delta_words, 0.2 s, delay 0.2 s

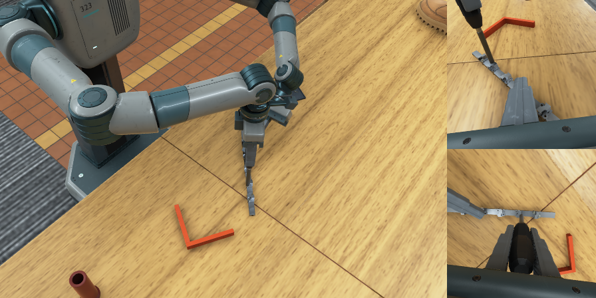R 75 868 646, 0 100 -1, -4 -1 -100, 28. L 77 983 758, -50 51 -70, -82 0 58, 0. Base. Camera 1020, 0 79 61, 100 0 0

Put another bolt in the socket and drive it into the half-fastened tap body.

R right 1 up 8 away 1 tipaway 0 close 9 L down 9 tipaway 1 B500500500
